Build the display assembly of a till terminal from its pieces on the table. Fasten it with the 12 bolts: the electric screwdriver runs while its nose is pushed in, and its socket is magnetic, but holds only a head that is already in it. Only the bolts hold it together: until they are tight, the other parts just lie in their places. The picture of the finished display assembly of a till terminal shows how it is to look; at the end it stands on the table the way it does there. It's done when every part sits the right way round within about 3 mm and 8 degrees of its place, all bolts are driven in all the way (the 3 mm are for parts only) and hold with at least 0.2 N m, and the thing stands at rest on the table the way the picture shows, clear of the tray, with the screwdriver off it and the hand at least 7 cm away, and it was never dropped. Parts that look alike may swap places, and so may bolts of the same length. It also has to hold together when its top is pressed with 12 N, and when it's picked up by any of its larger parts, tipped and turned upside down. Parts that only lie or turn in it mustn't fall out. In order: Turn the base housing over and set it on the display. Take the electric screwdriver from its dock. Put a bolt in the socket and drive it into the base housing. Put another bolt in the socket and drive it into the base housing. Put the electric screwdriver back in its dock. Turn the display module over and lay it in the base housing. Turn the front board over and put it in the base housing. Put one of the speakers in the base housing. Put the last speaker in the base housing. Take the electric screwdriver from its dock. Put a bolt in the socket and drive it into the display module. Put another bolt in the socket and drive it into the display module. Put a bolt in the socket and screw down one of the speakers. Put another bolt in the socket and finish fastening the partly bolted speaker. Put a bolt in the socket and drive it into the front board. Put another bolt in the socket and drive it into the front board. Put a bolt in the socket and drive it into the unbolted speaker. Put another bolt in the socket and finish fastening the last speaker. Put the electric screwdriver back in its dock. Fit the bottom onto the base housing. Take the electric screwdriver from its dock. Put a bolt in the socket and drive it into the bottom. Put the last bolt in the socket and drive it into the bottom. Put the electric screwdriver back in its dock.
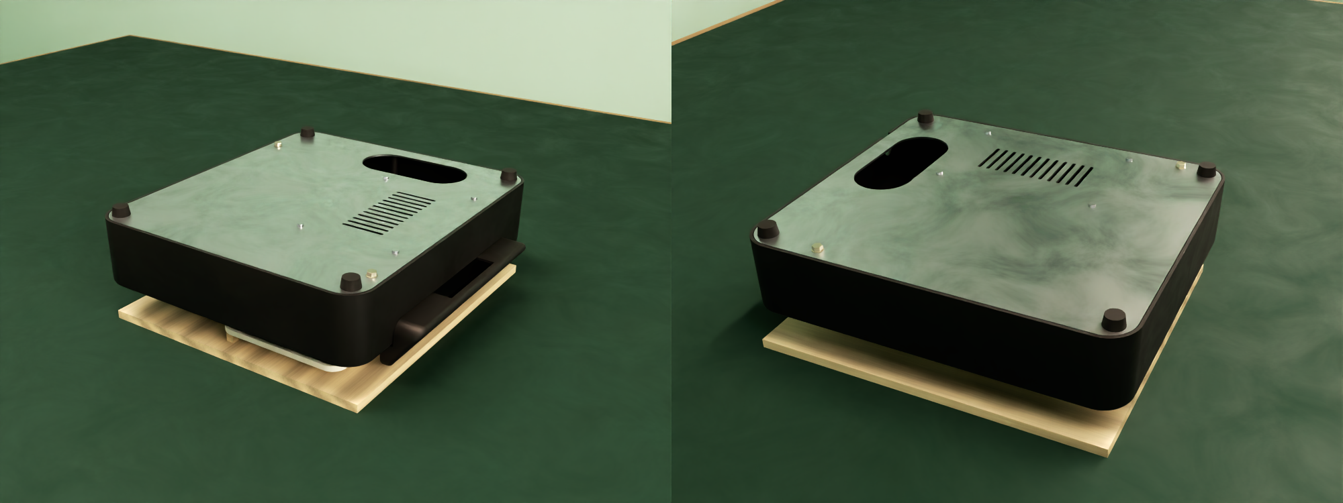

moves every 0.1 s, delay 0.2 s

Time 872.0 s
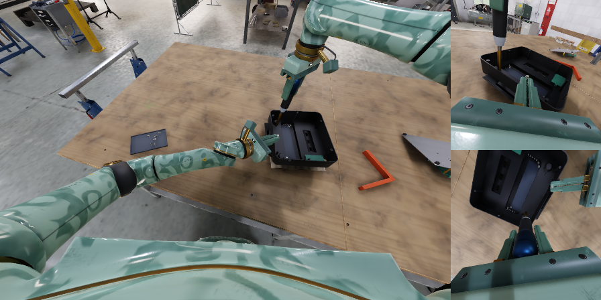C558 R556585358500600500418500443035e595529297 L548611332586524544545501411002e431593286 E503558

R488467490 L492490496
R480470481 L485485494500499500500
R473476473 L478487493
R468482469 L470497492500497500500
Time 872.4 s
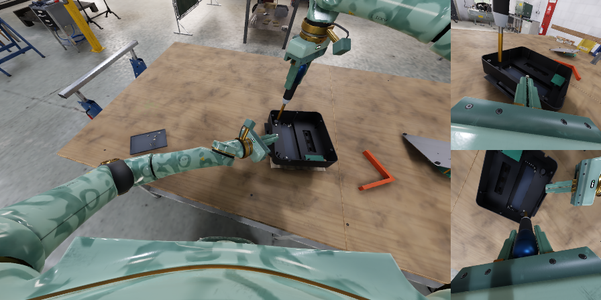C558 R553573356499600500418500443035e594522296 L546609331586525544546500411002e429592287 E503558

R465485467 L466507492500496500500
R466487465 L470513495500496500500
R470490466 L478514499500497500500
R476497473 L491512502500498500500
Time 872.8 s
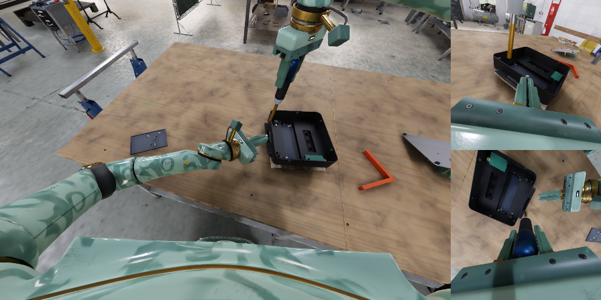C558 R540565344500600500418500443035e594514294 L535607328584525548549501413002e418592283 E503558

R482504480 L500508504
R491509489499500501500 L504504504500499500500
R497510494 L503501502
R499507497 L502500500
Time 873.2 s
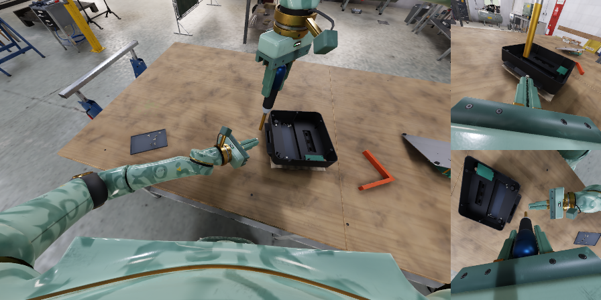C558 R530564333500600500418500443035e592510294 L529612329583525550552501415002e415594279 E503558

R499504499
hold
hold
hold
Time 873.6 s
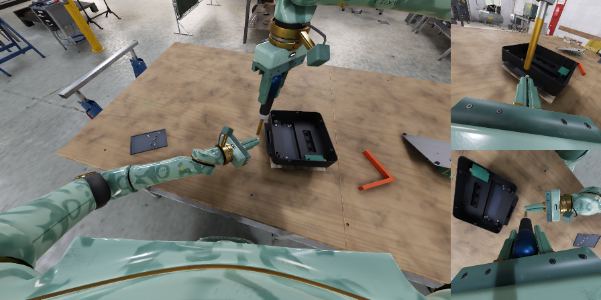C558 R529567331499600499418499443035e592512295 L530612330582525551552501415002e416595279 E503558

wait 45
R500500499
R501502497
R502505496
R503505497
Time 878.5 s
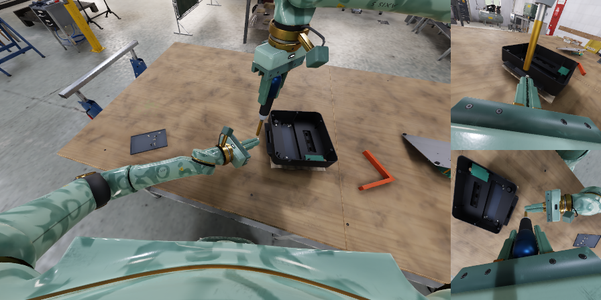C558 R529568331499600499418499443035e592512295 L530613330582525551552501415002e416595279 E503558

R502504497 L500499500
R501503497
R501502497
L500499499
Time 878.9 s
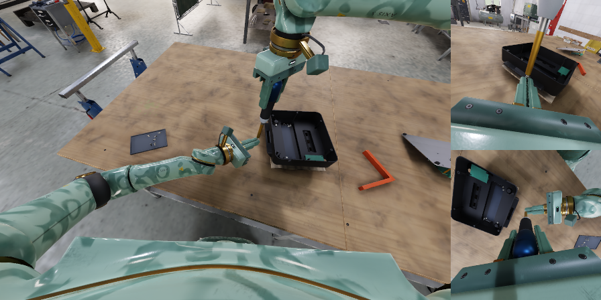C558 R530570330499600499418499443035e593514294 L530612330582525551552501415002e416595279 E503558

R500499499
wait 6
R500499500
hold
R500500501500492500500
R500500500500478500500
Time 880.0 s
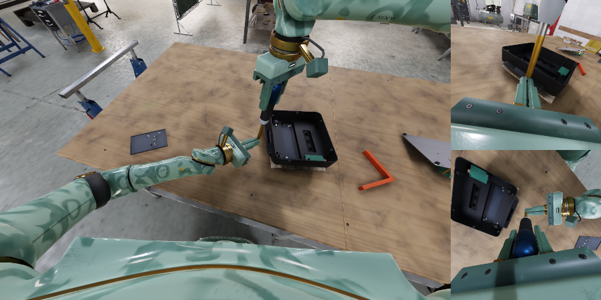C558 R530571330499600499418499443035e594514294 L530612330582525551552501415002e416595279 E503558

R500500500500469500500
R500501499500466500500
R499500499500465500500
R499500499500465500500
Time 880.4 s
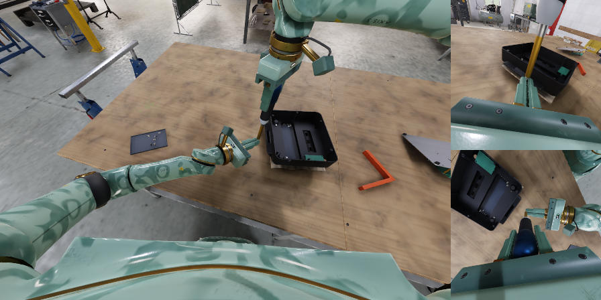C558 R530572330499600499436499423035e594517295 L530612330582525551552501415002e416595279 E503558

R499500499500465500500
R499500499500465500500
R499501497501465500500
R499501498500466500500
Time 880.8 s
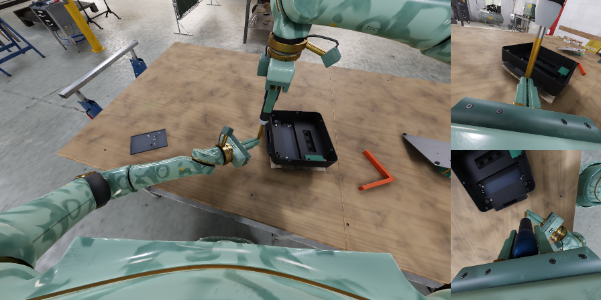C558 R530572330500600499483499401035e594523297 L530612330582525551552501415002e416595279 E503558

R500501497500466500500
R502501498500465501500
R502500498500465501500
R501500500499465500500
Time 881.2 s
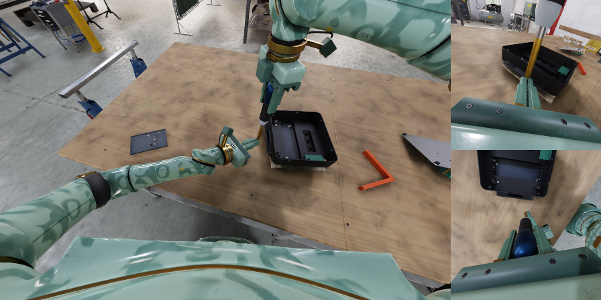C558 R530572329500600500534500406035e594528297 L530613330582526551552501415001e416595279 E503558

R499501500499473499500
R498501499500487499500
R500500499500497500500
R501500499
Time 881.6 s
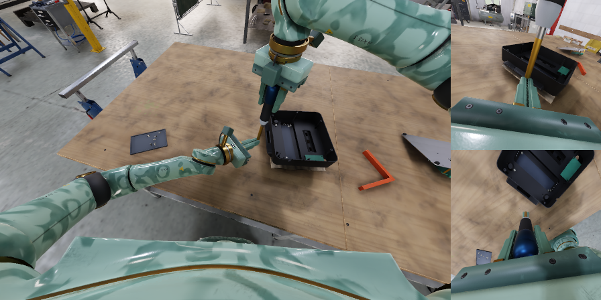C558 R530572329499600499573500432035e594532298 L530613330582526551552501415001e416595279 E503558

hold
Re502489499
Le501503496
hold
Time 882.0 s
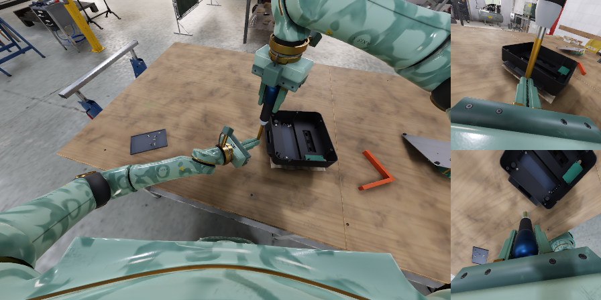C558 R530572329499600499575500434035e594533298 L530613330582526551552501415002e416595279 E503558

hold
hold
hold
hold
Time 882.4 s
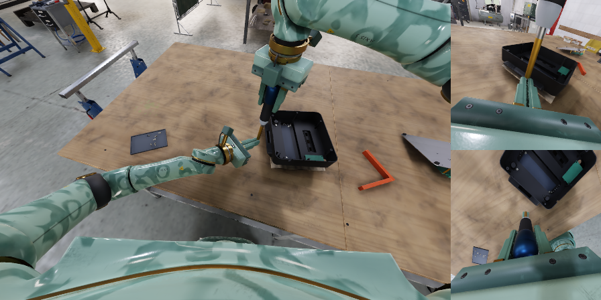C558 R530572329499600500575500434035e594530298 L530613330582526551552501415002e416595279 E503558

hold
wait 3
R500501498
R500501498500510500500
R499501498500524500500
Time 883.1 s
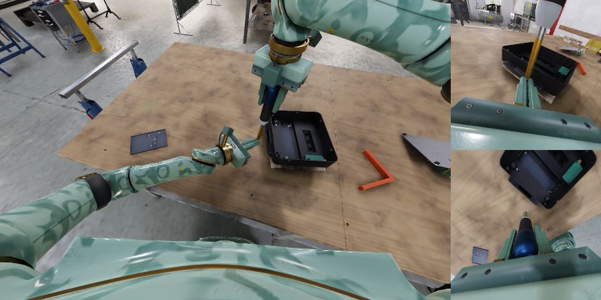C558 R530573329499600499575500434035e594530297 L530613330582526551552501415002e416595278 E503558

R499500500499533500500
R499500500499535500500
R499500500499535500500
R499501498500535500500
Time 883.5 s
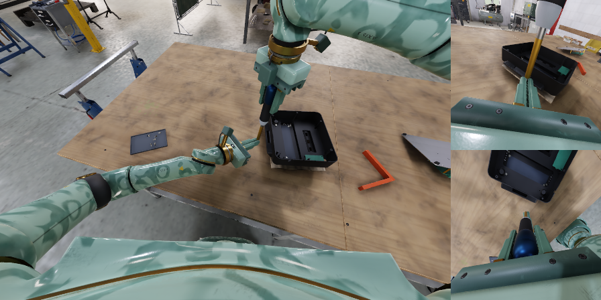C558 R530573329500600499547500412035e594526297 L530613330582526551552501415002e416595278 E503558

R499500498500535500500
R500500499499535500500
R501500499499535501500
R500500498500535500500
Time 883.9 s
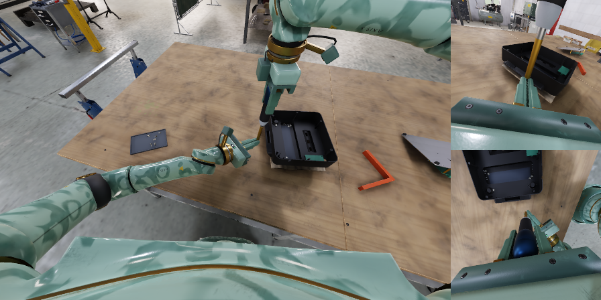C558 R530573330500600500497500400035e594521296 L530613330582526551552501415001e416595278 E503558

R500500499499535500500
R500500500499534500500
R500500500499534500500
R500499498500534500500
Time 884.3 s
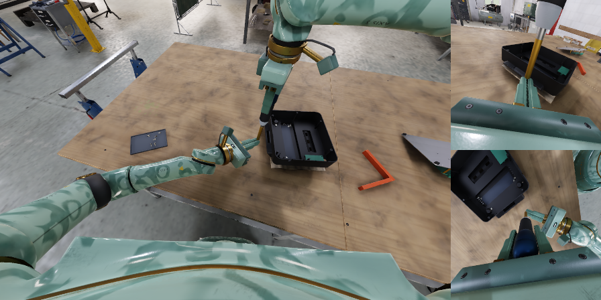C558 R530573330499600500448499415035e594515295 L530613330582526551552501415001e416595278 E503558

R499499498500525500500
hold
hold
R501500500499500501500
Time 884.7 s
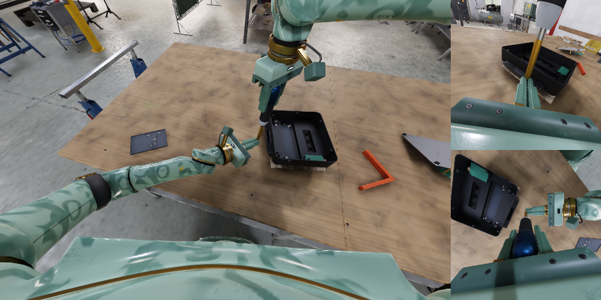C558 R530573330500600500418500443035e593510294 L530613330582525551552501415001e416595278 E503558

hold
Re499496499
hold
hold
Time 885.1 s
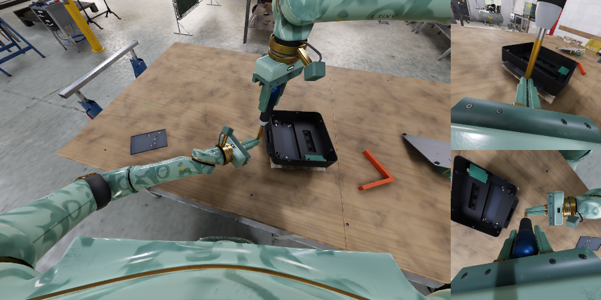C558 R530573330499600500418499443035e593510294 L530613330582525551552501415001e416595278 E503558

hold
hold
hold
hold
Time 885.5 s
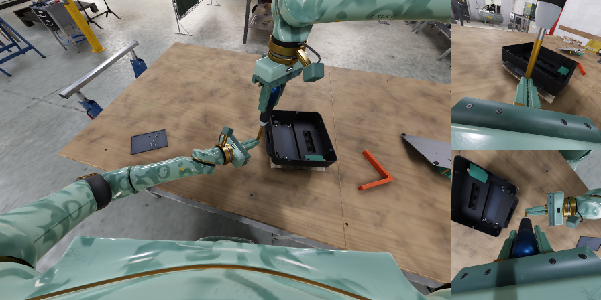C558 R530573330499600500418499443035e592510294 L530613330582525551552501415001e417596278 E503558

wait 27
L500499500500500499514
L500499500500500499509
hold
hold
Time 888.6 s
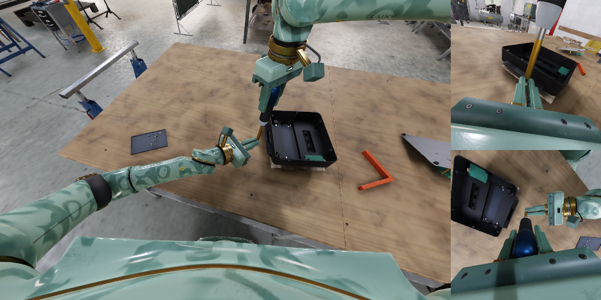C558 R530573330499600500418499443035e592510294 L530613330583525551552500415015e417596278 E503558

hold
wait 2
R500495499
R500492500
R502488503
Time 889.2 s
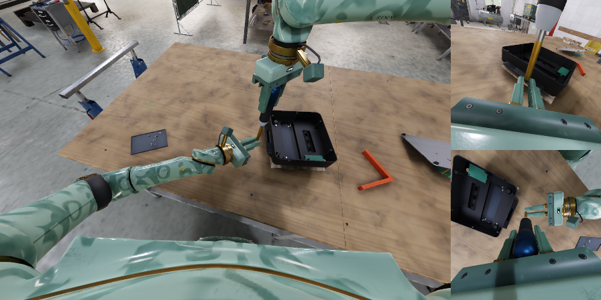C558 R530573330499600499418499443035e592510294 L530613330583525551552500415010e417596278 E503558

R505485508 L499499499500500500503
R512485517 L494500499497500500500
R518488525 L487500500492499500495
R524495534 L475501502483498501500
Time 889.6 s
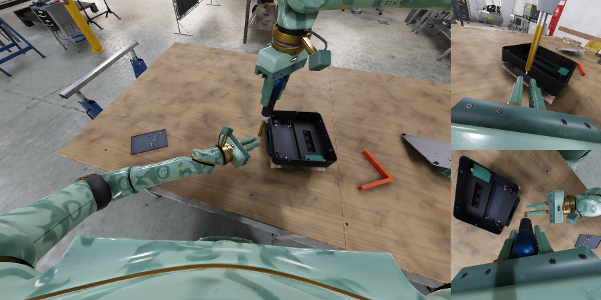C558 R532569333499600499418499443035e592508293 L530613330583525551552500415013e416596278 E503558

R528500541 L463502503475497501500
R530502543 L453502504469496501500
R531502541 L449501503465496501500
R528505537 L447500503464494502500e464436519
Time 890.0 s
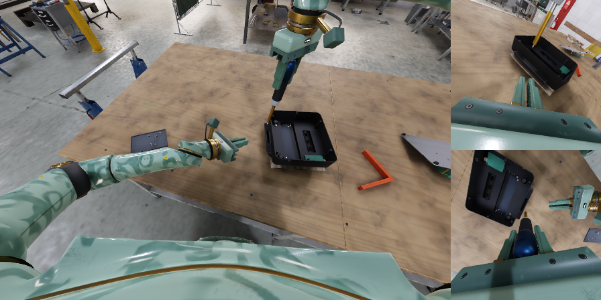C558 R542567348499600498418498443035e592511294 L518614331580539545556477420007e407587283 E503558

R525510533 L447500504465492504500
R517516526501500499500 L447502504465490506500
R510520517 L446501505465488507500e483454501
R505521508 L445501503466486508500
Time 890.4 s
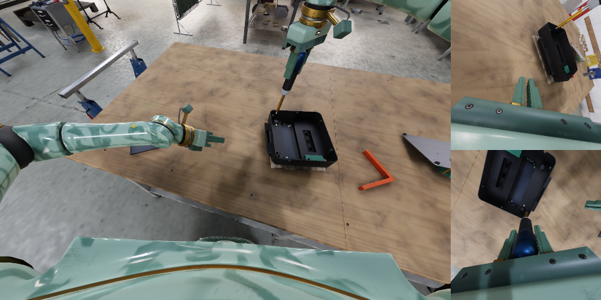C558 R554570363499600499418498443035e587517298 L495614332575561527564444447007e392562289 E503558

R502517502 L445499501467486509500
R500509499 L446498502468485511500e492478497
L447499502469484513500
R500499499 L446500503470482515500
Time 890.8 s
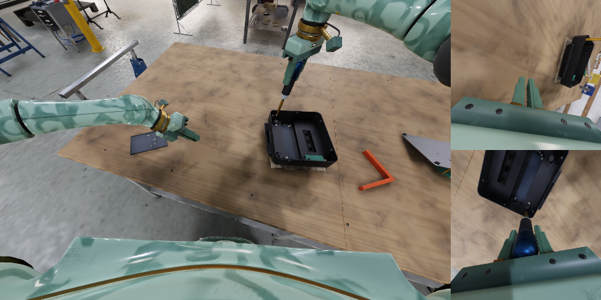C558 R556579367500600499418499443035e585523300 L472615334563577507578438492007e385547288 E503558

L444500504472481517500
L445500504474481519500e508482508
L447501503475481520500
L454505503479483518500
